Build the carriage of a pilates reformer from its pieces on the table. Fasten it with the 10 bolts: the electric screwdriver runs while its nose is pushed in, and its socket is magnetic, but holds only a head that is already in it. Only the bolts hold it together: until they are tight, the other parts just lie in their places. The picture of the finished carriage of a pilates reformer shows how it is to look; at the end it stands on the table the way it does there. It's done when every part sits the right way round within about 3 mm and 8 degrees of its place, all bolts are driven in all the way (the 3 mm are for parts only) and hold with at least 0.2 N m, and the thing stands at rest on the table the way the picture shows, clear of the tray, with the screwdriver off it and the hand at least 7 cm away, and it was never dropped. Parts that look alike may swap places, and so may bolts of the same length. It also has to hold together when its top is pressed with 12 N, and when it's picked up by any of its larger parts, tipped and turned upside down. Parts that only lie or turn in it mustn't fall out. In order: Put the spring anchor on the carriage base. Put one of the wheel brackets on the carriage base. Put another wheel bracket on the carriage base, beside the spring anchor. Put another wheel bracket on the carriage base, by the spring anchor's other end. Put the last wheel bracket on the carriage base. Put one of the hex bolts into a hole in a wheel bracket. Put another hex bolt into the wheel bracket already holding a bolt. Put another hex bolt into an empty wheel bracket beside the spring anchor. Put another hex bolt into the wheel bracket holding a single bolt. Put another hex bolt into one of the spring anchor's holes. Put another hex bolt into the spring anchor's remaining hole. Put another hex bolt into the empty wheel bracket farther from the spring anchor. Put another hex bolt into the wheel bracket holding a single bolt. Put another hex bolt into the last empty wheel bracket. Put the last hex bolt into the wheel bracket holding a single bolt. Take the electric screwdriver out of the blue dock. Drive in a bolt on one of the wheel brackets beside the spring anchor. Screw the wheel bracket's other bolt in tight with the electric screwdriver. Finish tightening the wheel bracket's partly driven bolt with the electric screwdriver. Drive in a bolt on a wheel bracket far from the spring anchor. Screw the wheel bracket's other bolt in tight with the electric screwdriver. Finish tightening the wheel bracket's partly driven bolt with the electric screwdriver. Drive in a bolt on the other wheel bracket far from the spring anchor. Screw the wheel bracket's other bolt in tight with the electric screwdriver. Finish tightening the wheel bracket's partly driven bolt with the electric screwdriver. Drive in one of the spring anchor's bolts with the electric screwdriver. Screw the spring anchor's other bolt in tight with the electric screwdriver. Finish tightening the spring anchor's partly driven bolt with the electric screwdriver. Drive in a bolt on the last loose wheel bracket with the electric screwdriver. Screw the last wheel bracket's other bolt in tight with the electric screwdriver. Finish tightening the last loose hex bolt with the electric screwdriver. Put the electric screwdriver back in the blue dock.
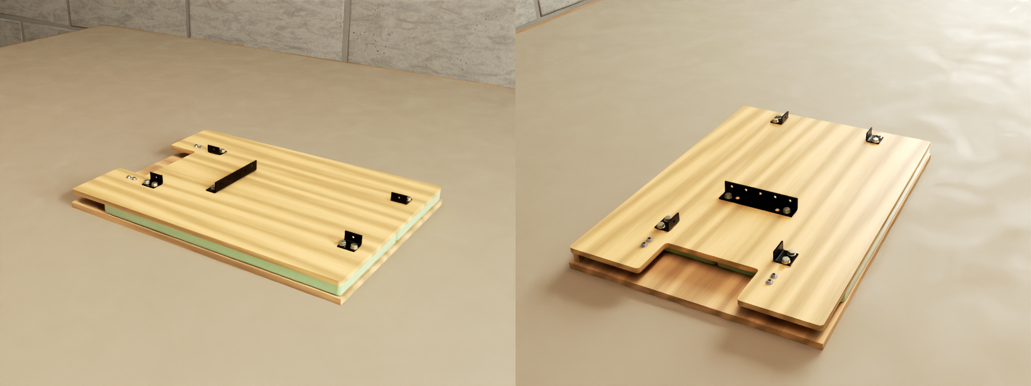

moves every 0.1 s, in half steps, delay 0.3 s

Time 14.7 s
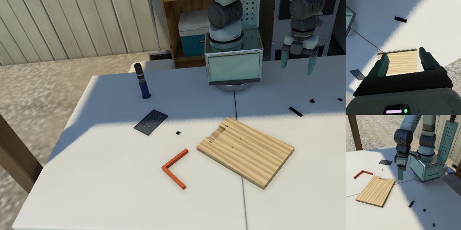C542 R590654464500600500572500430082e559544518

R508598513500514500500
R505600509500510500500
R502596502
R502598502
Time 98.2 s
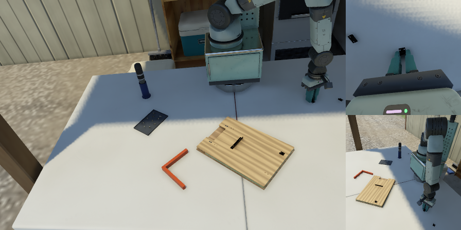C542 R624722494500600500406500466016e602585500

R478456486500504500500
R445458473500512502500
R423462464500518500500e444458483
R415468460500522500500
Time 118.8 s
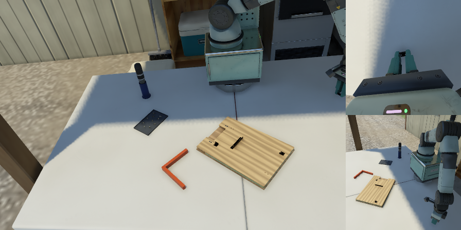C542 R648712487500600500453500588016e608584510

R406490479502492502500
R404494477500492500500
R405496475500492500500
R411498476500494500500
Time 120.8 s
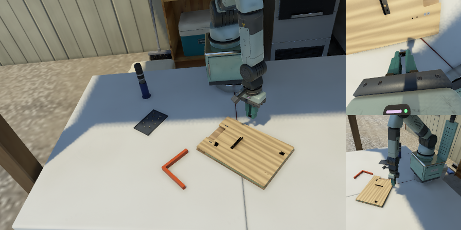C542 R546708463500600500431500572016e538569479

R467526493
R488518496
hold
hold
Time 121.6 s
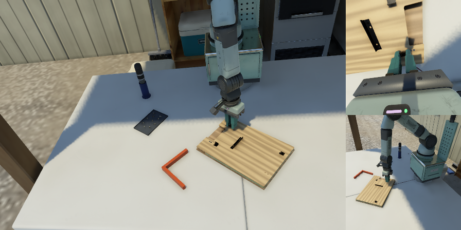C542 R529713459500600500429500570016e526574476

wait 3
R500506498
R502512498
R502516498
R500514498
R500510500
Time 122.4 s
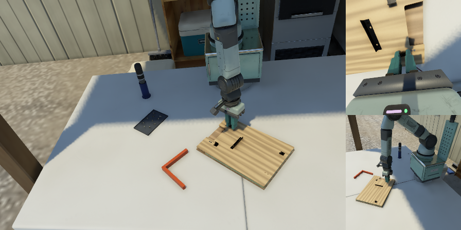C542 R529714459500600500429500570016e527575476

R500506500
R500504500
hold
hold
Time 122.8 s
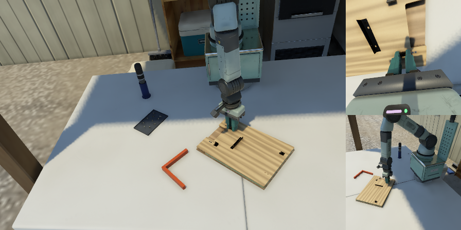C542 R530717459500600500429500570016e528577474

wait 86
R500500500500500500508
hold
hold
hold
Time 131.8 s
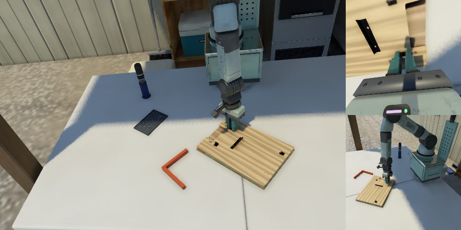C542 R530717459500600500429500570020e528578473

R500496500
R500488500
R500478500
R500468500e497472520
R500458500500500500503
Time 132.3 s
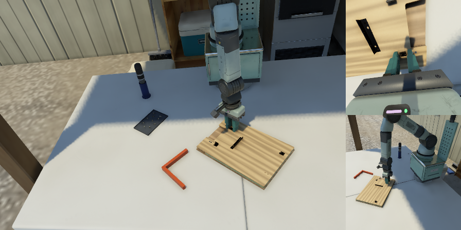C542 R530716459500600500429500570024e528577474

R502454502
R499438504
R498414502
R488400498500502500500
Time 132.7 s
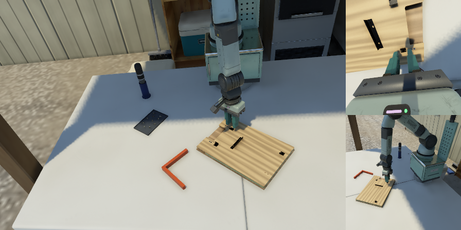C542 R530710459500600500429500570024e527572478

R479402495500508500500
R462412494502518498500
R446420494502528498500e480462564
R430426497500540500500
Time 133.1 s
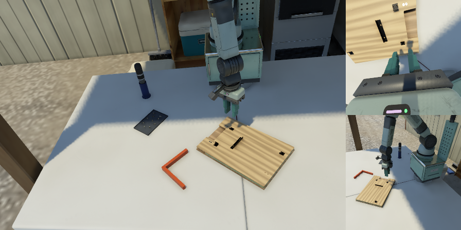C542 R529692459500600499429500570027e522559491

R418436505500552500500
R413448513500560500500
R410458516500566500500
R409466522502568500500
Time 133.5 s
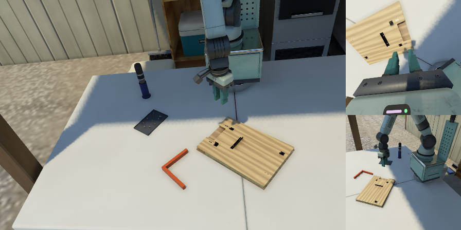C542 R517674458500600500445500584027e518549507

R410472531502570500500
R409476540500574500500
R414486547500574500500
R412492555500578502500
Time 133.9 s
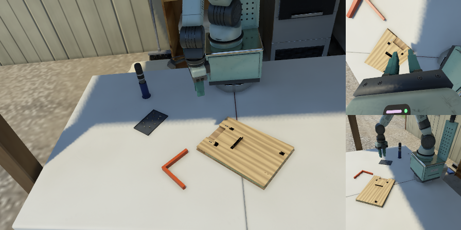C542 R498664462500600500491500600027e515546515

R418496556500576502500
R421498563502576500500
R424502571502578500500
R429502576500576500500
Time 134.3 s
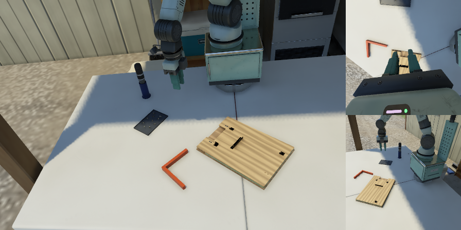C542 R479660472500600499547500588027e512544520

R433500579500576500500
R439498578500576500500
R445500582500576500500
R446502589502576500500
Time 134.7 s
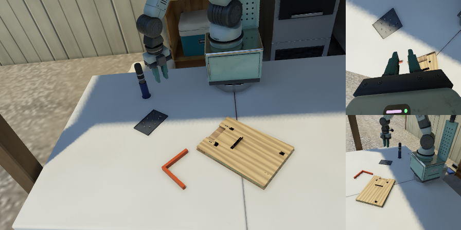C542 R462660488500600500589500546027e508545523

R450500589502576500500
R455498592502576502500
R465498592500574500500
R471502597500576500500
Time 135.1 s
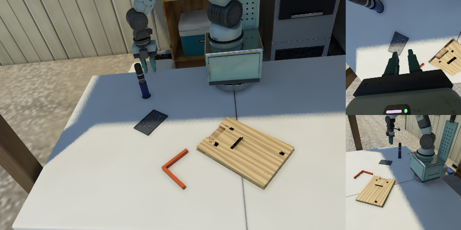C542 R449660506501600499599499489027e504545527

R472508601502576500500
R475510597502572500500
R479510598500570500500
R485514599500568500500
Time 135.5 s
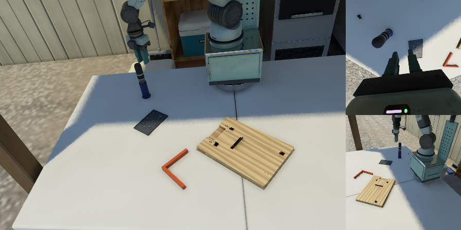C542 R440660527500600499576499435027e500546530

R488520601500568500500
R490526600500564500500
R493536594502560500500
R497548585502550500500
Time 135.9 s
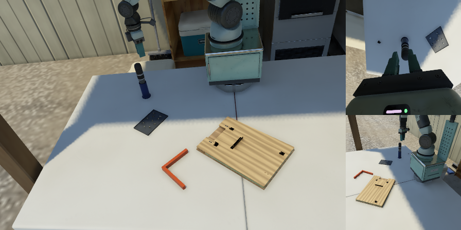C542 R436663549500600499531499405027e494548534

R501562583502544500500
R502576567500530500500
R501590547500514502500
R503580523500504502500
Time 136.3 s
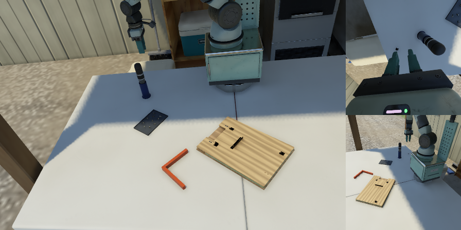C542 R434670570500600500486500401027e483554539

R503558507
R498532502502510500500
R491514503502526500500e486518484
R487502504500546500500
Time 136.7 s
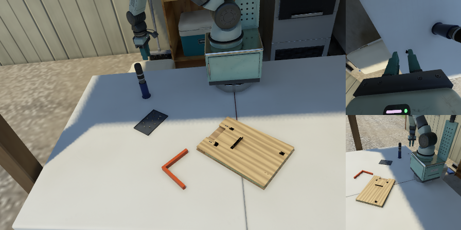C542 R435688581500600499471499404027e471565547

R485498504500564500500
R483498503500578500500
R485498504500582500500
R485498506500578500500
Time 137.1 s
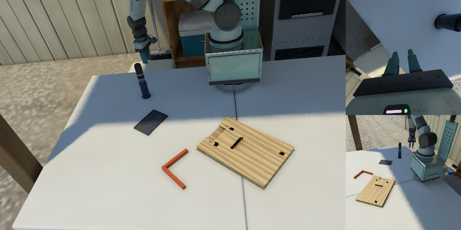C542 R433693581500600500448500415027e467570544

R485500504500580500500
R485502504500582500500
R483502503500580500500
R483502505500580500500
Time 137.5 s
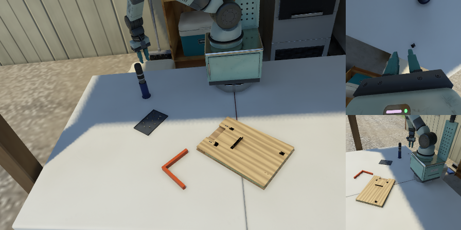C542 R430692582500600500411500454027e464573539

R483504505502580500500
R485514506502580500500
R483530505500582502500
R487552504500570502500
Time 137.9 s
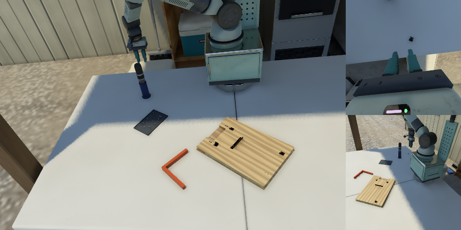C542 R426693583500600500401500514027e461579534

R494578501500548500500e470568495
R498582498500526500500
R498560500
R498534500500502500500
